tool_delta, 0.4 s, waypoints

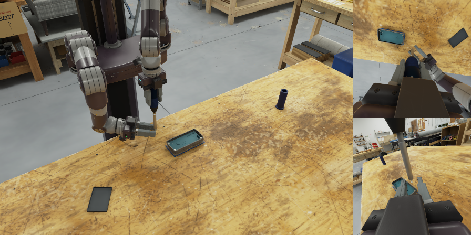R -103 856 921, 99 14 -5, -5 1 -100, 30. L -92 689 919, 0 100 0, -85 0 -53, 37. Base. Camera 1767, 0 65 76, 100 0 0

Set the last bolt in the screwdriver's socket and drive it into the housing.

R498508475502492498500 L500500499500500500490 B500500500
